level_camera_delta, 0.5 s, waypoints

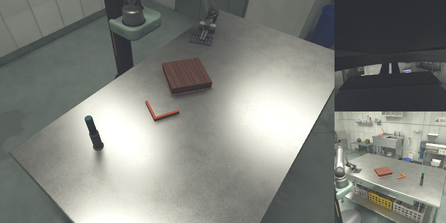R 239 916 1456, -38 38 -84, 91 0 -41, 6. Base. Camera 933, 0 75 66, 100 0 0

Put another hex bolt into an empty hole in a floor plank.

R493484485509500494497
